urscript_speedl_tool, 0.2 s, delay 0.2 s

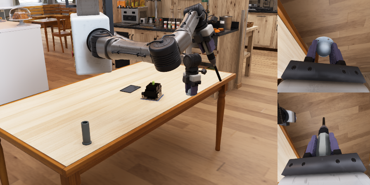R 308 273 1310, 41 91 10, 69 -24 -68, 30. L 273 547 1496, 0 100 0, 47 0 -88, 36. Base. Camera 733, -1 34 94, 100 3 0

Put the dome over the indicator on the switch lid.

speedl(in_tool([0.000, 0.000, 0.000, 0.00, 0.00, 0.00]), a=5) # right
rq_move(255) # right
speedl(in_tool([0.000, 0.000, 0.000, 0.00, 0.00, 0.00]), a=5) # left
rq_move(185) # left
set_base([-0.044, 0.088, 0.63])
